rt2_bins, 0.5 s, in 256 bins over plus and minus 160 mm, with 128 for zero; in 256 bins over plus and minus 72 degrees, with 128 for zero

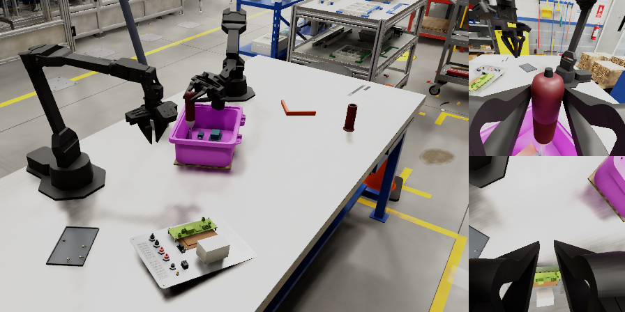R 333 -359 202, 2 0 -100, 30 95 1, 18. L 260 -103 226, -19 -95 -24, -98 19 1, 35. Camera 1162 -1195 852, -47 72 -52, 83 56 3

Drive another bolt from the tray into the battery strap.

0 128 128 128 128 128 128 185 129 129 127 128 128 128 159
